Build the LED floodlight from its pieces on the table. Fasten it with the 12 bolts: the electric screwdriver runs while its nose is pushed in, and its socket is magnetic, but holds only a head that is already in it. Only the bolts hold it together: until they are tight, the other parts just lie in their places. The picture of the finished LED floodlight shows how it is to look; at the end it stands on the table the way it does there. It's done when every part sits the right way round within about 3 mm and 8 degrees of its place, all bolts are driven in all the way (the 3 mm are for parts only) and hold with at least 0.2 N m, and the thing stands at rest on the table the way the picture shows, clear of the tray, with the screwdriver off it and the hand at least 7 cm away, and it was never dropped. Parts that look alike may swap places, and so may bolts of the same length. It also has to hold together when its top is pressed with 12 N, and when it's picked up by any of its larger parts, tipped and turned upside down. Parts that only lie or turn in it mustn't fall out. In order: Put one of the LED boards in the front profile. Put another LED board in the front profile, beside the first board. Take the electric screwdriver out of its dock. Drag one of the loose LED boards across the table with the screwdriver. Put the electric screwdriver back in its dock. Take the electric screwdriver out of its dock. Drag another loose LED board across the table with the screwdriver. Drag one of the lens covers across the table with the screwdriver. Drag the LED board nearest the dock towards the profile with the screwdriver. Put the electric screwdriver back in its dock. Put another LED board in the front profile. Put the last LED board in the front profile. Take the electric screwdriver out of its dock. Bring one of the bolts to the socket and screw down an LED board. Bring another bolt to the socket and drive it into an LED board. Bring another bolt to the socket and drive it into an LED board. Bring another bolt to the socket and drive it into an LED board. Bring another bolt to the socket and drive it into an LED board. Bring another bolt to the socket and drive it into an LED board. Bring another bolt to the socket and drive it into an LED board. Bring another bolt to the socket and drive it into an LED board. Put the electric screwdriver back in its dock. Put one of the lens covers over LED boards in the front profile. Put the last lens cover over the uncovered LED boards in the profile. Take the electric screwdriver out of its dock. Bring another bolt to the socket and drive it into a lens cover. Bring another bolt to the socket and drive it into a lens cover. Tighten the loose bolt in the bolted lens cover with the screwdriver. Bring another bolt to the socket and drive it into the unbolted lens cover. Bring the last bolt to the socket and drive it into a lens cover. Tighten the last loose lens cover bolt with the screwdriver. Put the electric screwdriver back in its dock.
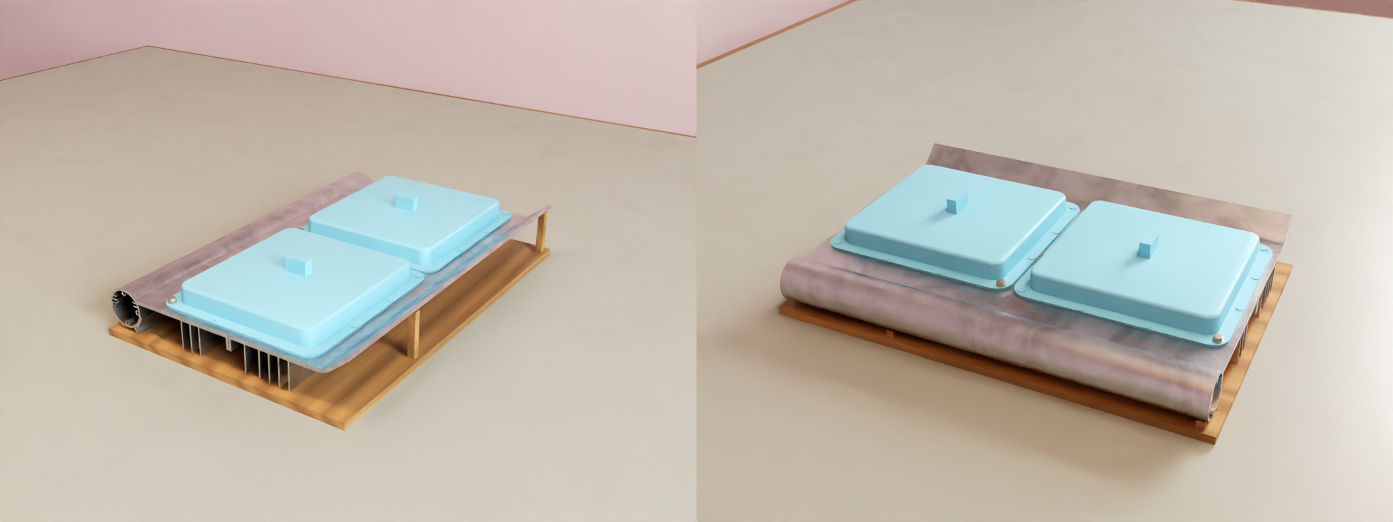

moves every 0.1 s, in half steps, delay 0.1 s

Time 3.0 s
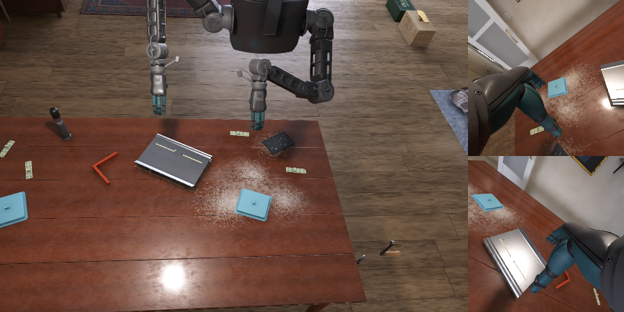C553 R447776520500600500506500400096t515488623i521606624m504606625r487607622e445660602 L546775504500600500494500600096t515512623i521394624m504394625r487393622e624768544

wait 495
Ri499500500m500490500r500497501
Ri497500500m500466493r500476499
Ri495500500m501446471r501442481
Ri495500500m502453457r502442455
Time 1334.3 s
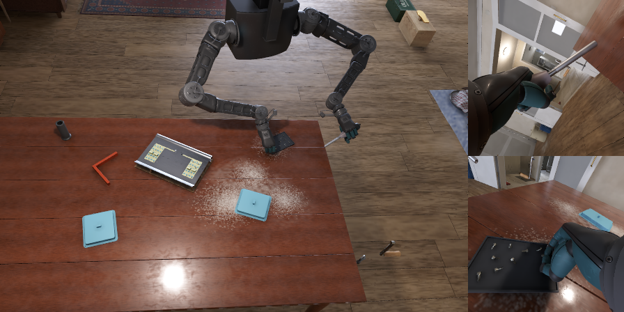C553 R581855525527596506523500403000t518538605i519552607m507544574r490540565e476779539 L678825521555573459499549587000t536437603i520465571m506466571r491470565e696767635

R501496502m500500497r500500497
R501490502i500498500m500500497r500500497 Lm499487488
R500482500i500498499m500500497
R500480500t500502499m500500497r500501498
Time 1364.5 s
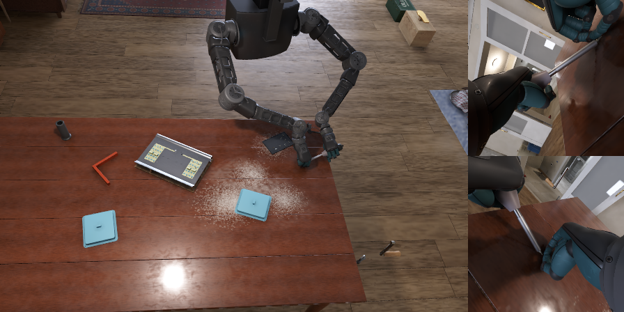C553 R618856504500600500542500409000t518541606i520550607m507545563r490543556e522776535 L659849507546574451513549586000t536437603i519465571m505466571r491470565e685781619

hold
L497502499
L496502500
L493502499
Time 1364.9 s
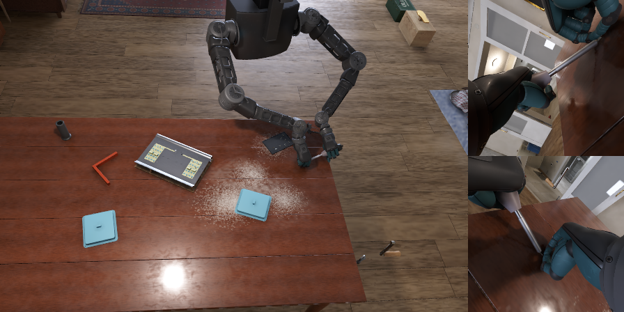C553 R619856504500600500542500409000t518541606i520550607m507545563r490543556e522776535 L659849506546574451513549586000t536437603i519465571m505466571r491470565e684781619

L495498498
L497496499
L498496501
L498496501
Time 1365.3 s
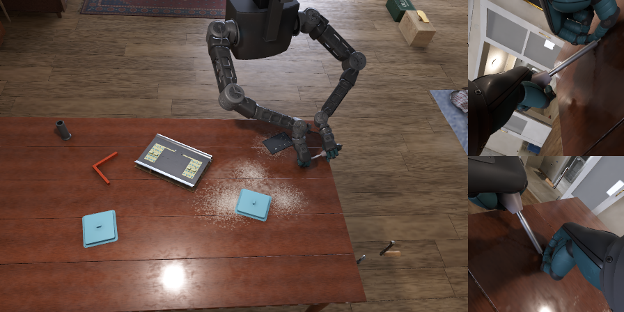C553 R618856504500600500542500409000t518541606i520550607m507545563r490543556e522776535 L658849506546574451513549586000t536437603i519465571m505466571r491470565e684781618

L500500500
L503502501
L504504503
L505504504
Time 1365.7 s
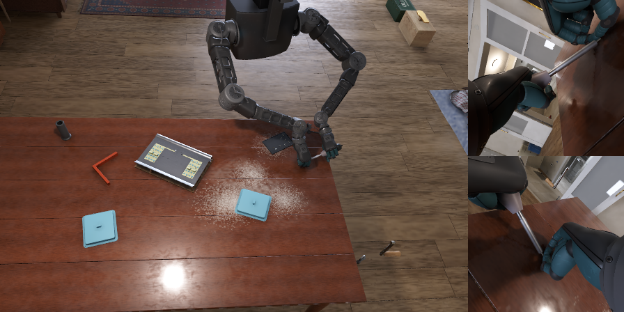C553 R618856504500600500542500409000t518541606i520550607m507545563r490543556e522776535 L658849506547574451513549586000t536437603i519465571m505466571r491470565e684781618

Lm500488487
L502504504i502491486
L498504501
L496502500
L496500500m500487488
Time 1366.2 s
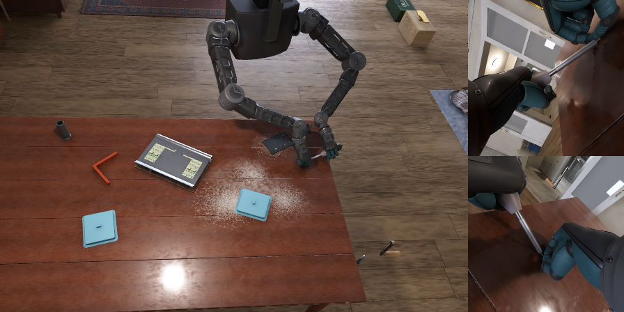C553 R619856504500600500542500409000t518541606i520550607m507545563r490543556e522776535 L658849507546574451512549586000t536437603i520465571m506467570r491470565e684781619

L494498501e501492493
L496496500
L496496500
L500500500501502497500
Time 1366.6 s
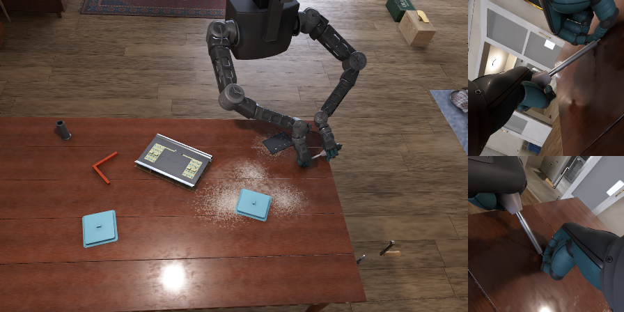C553 R619856504500600500542500409000t518541606i520550607m507545563r490543556e522776535 L658849507547574451513549586000t536437603i520465571m506467571r491470565e684780618

L503504501
L504504500
L504504500r498487487
hold
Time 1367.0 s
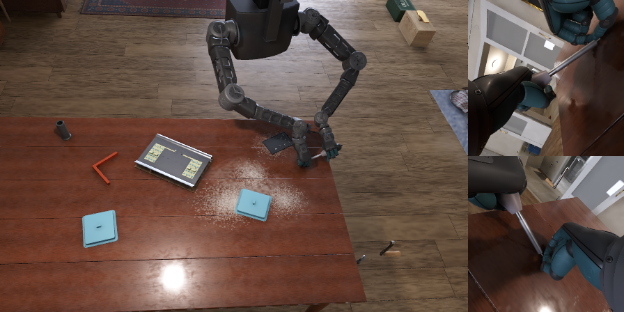C553 R618856504500600500542500409000t518541606i520550607m507545563r490543556e522776535 L658849507546574451514549586000t536437603i520465571m506467571r491470565e684780618

Li501491486
L500502500
L497500499
L497498499
L497496499
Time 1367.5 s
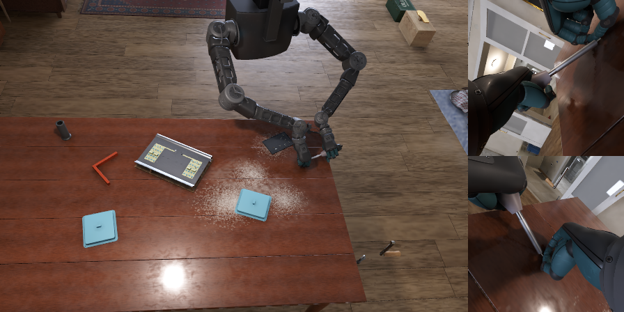C553 R619856504500600500542500409000t518541606i520550607m507545563r490543556e522776535 L658849506546574451514549586000t536437603i520465571m506467571r491470565e684780618

L497496499
L497496499
L501494502
L506492503
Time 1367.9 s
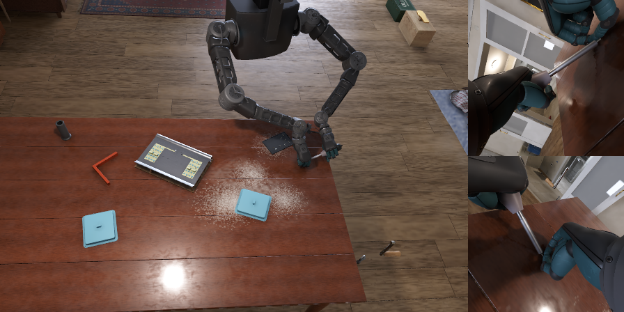C553 R618856504500600500542500409000t518541606i520550607m507545563r490543556e522776535 L658848506546574451514548586000t536437603i520465571m506467571r491470565e684780618

L514490504
L518486504
L521484505r499488487
L521484505
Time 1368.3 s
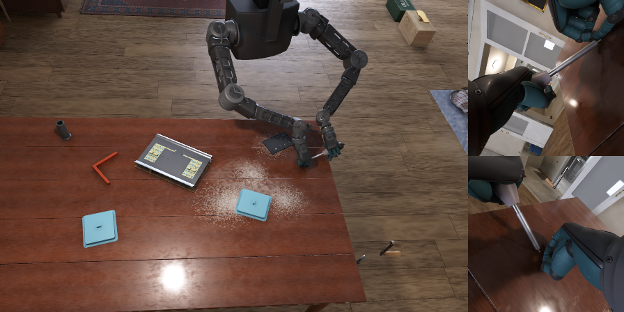C553 R618856504500600500542500409000t518541606i520550607m507545563r490543556e522776535 L661847507547573451514548586000t536437603i520465571m506467571r491470565e686779619

L514490504
hold
hold
Lm499487488
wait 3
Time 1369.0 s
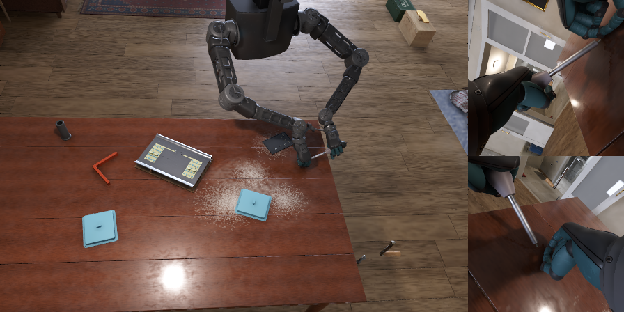C553 R618856504500600500542500409000t518541606i520550607m507545563r490543556e522776535 L663845508547573451514548586000t536437603i520465571m505467571r491469565e687778621

Lm500487488
hold
hold
Lr499488486
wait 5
Lm500487488
hold
hold
hold
hold
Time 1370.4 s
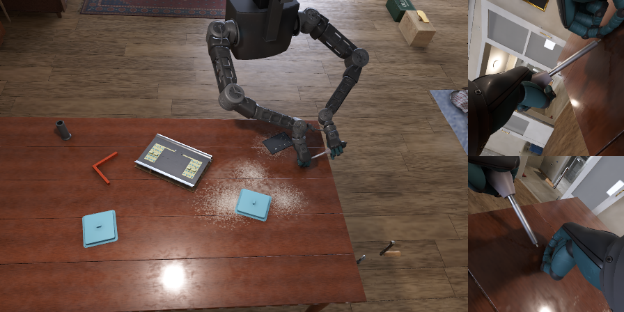C553 R618856504500600500542500409000t518541606i520550607m507545563r490543556e522776535 L663845508547573451514548586000t536437603i520465571m505467571r491470565e687778621

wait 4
R498496501 L504496503
R496478500 L512488505
R488454504502502499500t503517489i504485489m500501499r500501499 L518474504501500497500
R476434511504506495500t503519486i504482486e460468481 L520456503502500495500e516470509
R460430526508510493500t503518488i504484488m500500501r500500501 L519436501502502492500
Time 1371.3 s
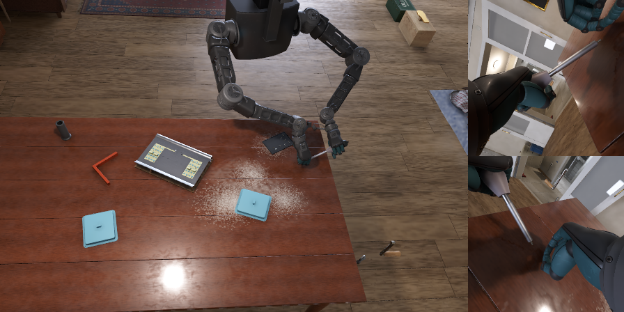C553 R617851504500600500542500409000t518541606i519550607m507545562r490543555e520774534 L665843509548573451515548586000t536437603i520465571m505467571r491470565e689776623

R443436538509514491500t502510493i502492494m500498504r500498505 L525420505502504487500
R431454549509518488500t500499499i499504499m499499506r500498507 L526414497503506480500
R421474552510524485500t500495501i499508501m499499506r500498509e413496499 L521414480505508468500e511452494
R412492548509526486500t500493501i499509501 L511420462505512454500
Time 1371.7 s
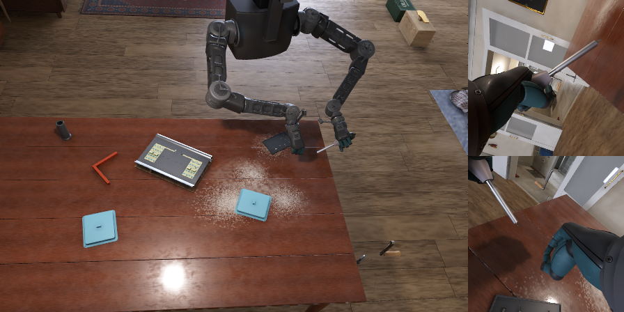C553 R606838512508600505533502406000t518541605i519551607m507544566r490542560e504770530 L671827509554568451522545587000t536437603i520465571m505467571r491470565e693768626

R406500540503526485500m500500502r500499504 L503426451506514444500
R408500536500526484500m500500502 L496436450508514439500e489464454
R412488532499526485500m500500502e416500521 L489440451508516439500
R428476523499522489500m500500502 L483444452508516439500
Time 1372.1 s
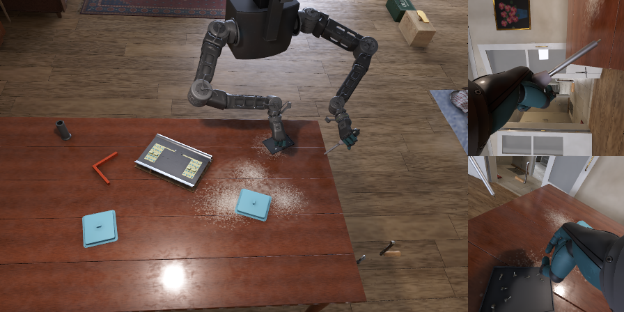C553 R587836521521598505514502401003t517534606i518560608m506544570r490540566e484772533 L672810500572545447545527585000t536437603i520465571m505467571r491470565e692759619

R450474516498516492500m500500502 L479450452507514442500
R469484510498508496500m500500502 L479466461506512449500
R487492505m500500502 L483476473504510461500
L490486482504506478500
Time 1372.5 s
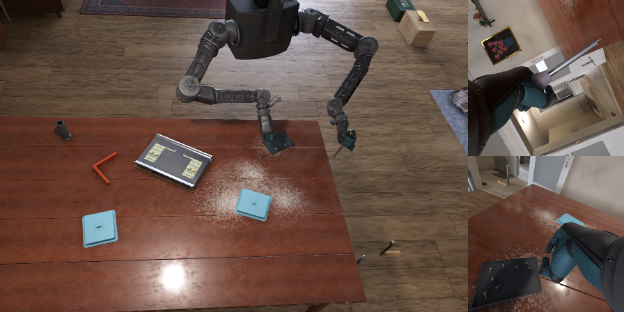C553 R575832525528596500502500400003t517534606i518561608m506544573r490540566e472770537 L668799490579515440560499580000t536437603i520465571m505467571r491470565e687753609

R502500499500500500500 L496494493502504492500r500487487
hold
hold
hold
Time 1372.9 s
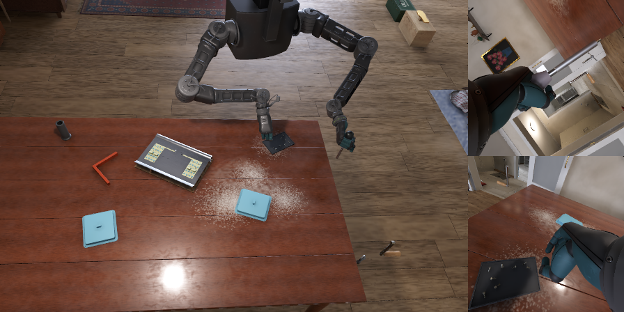C553 R575831525528596500502500400003t517534606i518561608m506543574r490540566e472770537 L667797488578507438563492578000t536437603i520465571m505466571r492469565e686752608

Lr499488487
hold
B500500499
Lr498488487 B500500494
B500500485
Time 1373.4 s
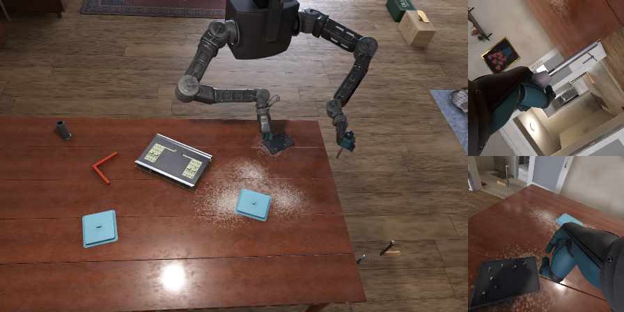C553 R575831525528596500502500400003t517534607i518561608m506543574r490540566e472770537 L667797487578507438563492577000t536437603i520465571m505466571r492470565e686752607

B500500476
B500500467
B500500458
B500500449
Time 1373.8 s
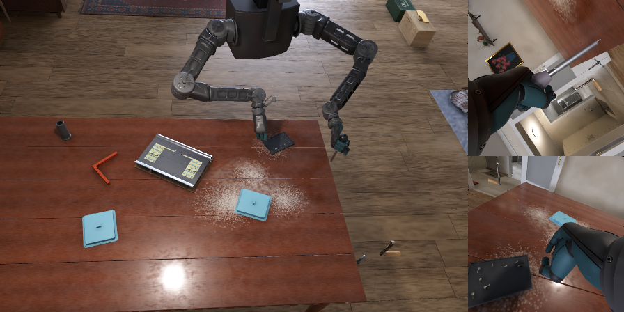C553 R566831524528596498494500400003t517534606i518561608m506543574r490540566e462770546 L654797479573507432569492572000t536437603i520465571m505467571r491470565e682752595

B500500442
B500500436
B500500431
B500500426
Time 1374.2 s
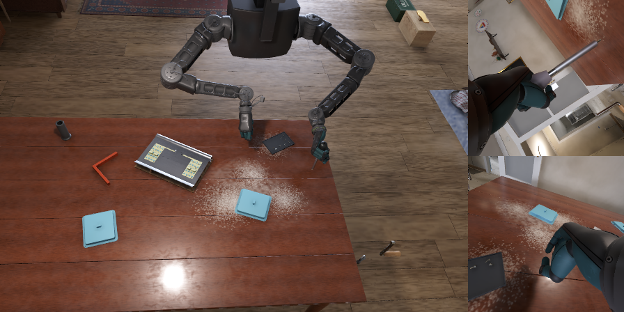C553 R545831524527596493476500403003t517534606i518561608m506543574r490540566e446770566 L624797464559507420581492559000t536437603i520465571m505467571r491470565e672752572

B500500423
B500500420
B500500418
B500500418
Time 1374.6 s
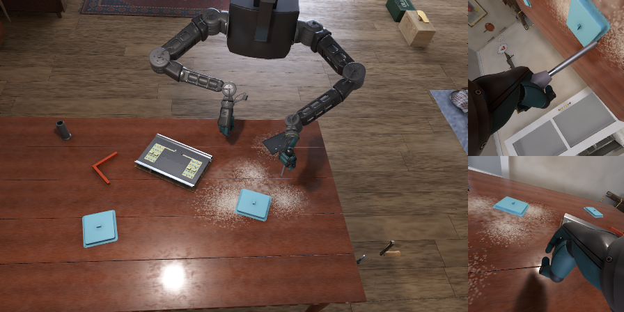C553 R518831531525596487454500411003t517534606i518561608m506543574r490540566e432770594 L581797453539507408592492538000t536437603i520465571m505467571r491470565e652752547

B500500419
Li502491486 B500500421
B500500423
Lr499488487 B500500427
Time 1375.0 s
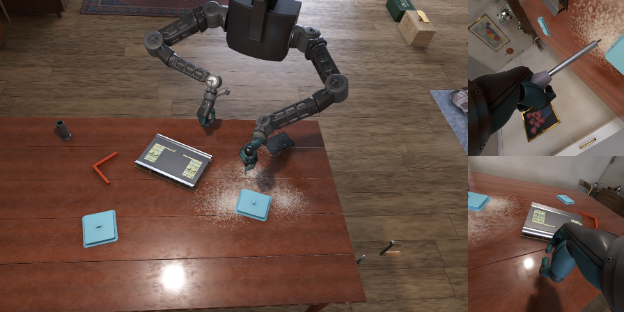C553 R493831543521596481434500425003t517534606i518561608m506543574r490540566e424770625 L535797453516507402599492515000t536437603i520465571m505467571r491470565e627752527

B500500433
B500500439
L502500499500500500500 B500500446
B500500453
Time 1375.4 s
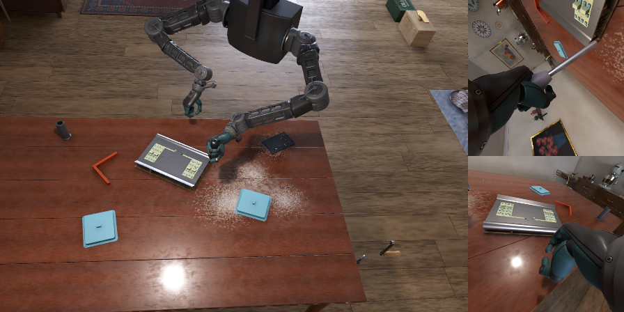C553 R475831558517596478420500439003t517534606i518561608m506543574r490540566e424770650 L499797461496507400600492496000t536437603i520465571m505467571r491470565e605752516

L500498500 B500500461
B500500469
B500500479
B500500489
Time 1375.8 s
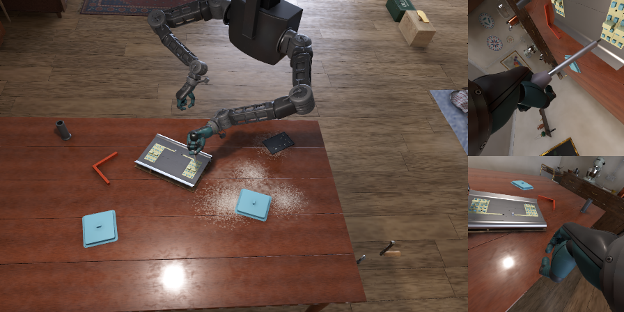C553 R467831567514596476414500448003t517534606i518561608m506543574r490540566e425770663 L480797469485507401599492485000t536437603i520465571m505467570r491470565e592752512

hold
Li501491486
hold
hold
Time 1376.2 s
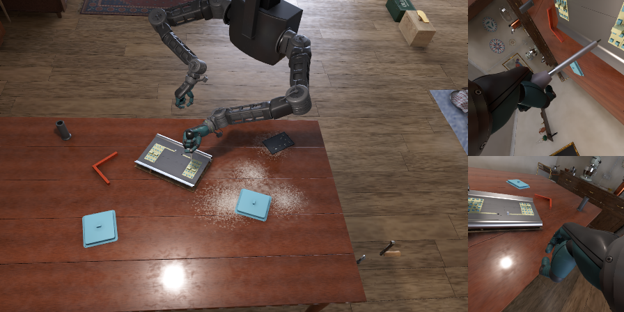C553 R466831568514596476414500449003t517534606i518561608m506543574r490540566e426770664 L478797470484507401598492484000t536437603i520465571m505467570r491470565e592752512

L500500500502500499500m501487489
hold
Lm500487489
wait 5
L498500501
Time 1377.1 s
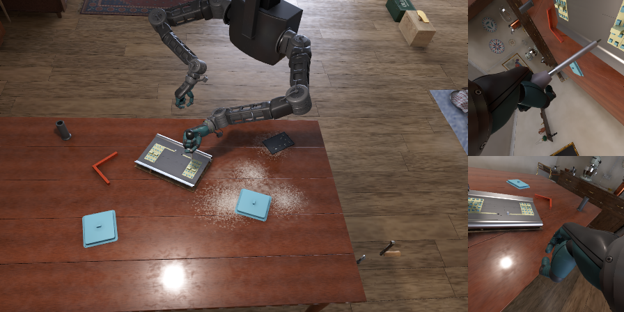C553 R466831568514596476414500449003t517534606i518561608m506543574r490540566e426770664 L478797470484507402598491484000t536437603i520465571m506466571r491470565e592752512

L492510502503502501500
L487520505
L489532506
L495542503
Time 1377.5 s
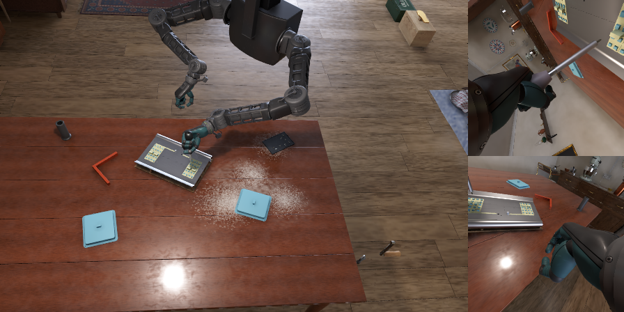C553 R466831568514596476414500449003t517534606i518561608m506543574r490540566e426770664 L476801471483508402598492483000t536437603i520465571m506466571r491470565e590755512

L500542500
L500536500
L502520499
L500506500
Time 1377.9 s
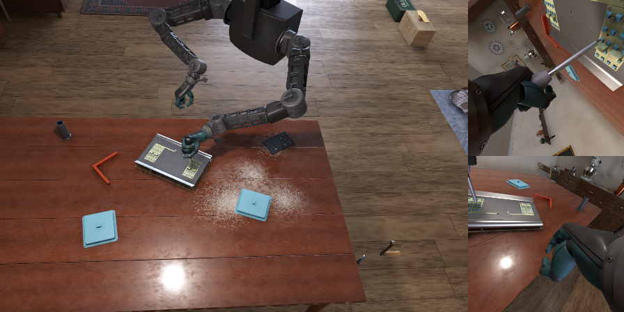C553 R466831568514596476414500449003t517534606i518561608m506543574r490540566e426770664 L476809471483507402598492483000t536437603i520465571m506466571r491470565e588759513

hold
hold
hold
Lm499487488
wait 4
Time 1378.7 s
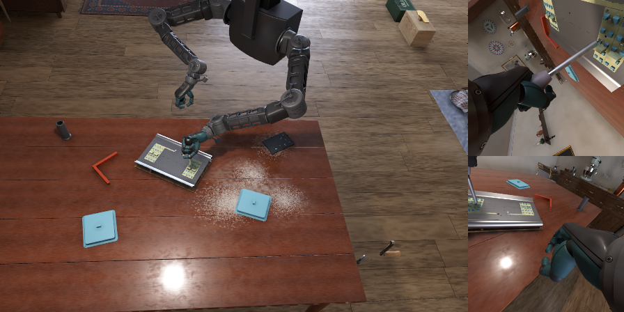C553 R466831568514596476414500449003t517534606i518561608m506543574r490540566e426770664 L476809471483507402598492483000t536437603i520465571m505467570r491470565e588760513

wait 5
Lm500487489
hold
hold
hold
hold
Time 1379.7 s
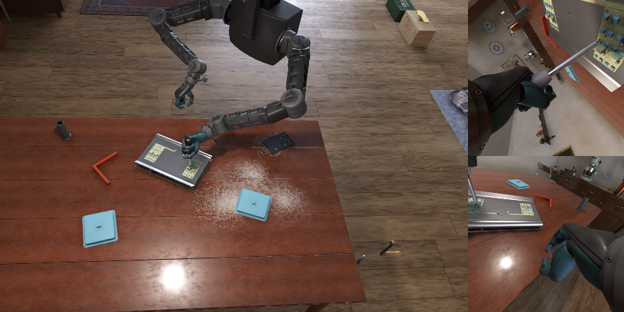C553 R466831568514596476414500449003t517534606i518561608m506543574r490540566e426770664 L476809471483507402598492483000t536437603i520465571m505466571r491470565e588759513

hold
hold
hold
hold
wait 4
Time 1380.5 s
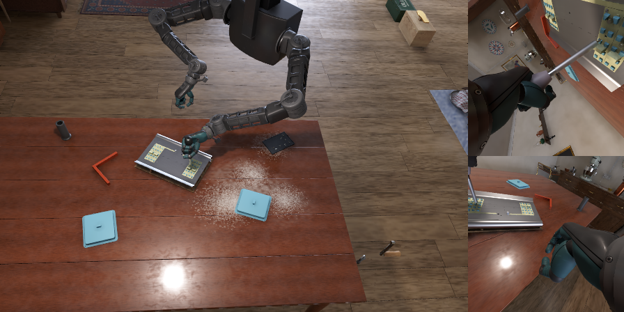C553 R466831568514596476414500449003t517534606i518561608m506543574r490540566e426770664 L476809471483507402598492483000t536437603i520465571m505466571r491470565e588759513

Li502491486
hold
hold
Lm500487488
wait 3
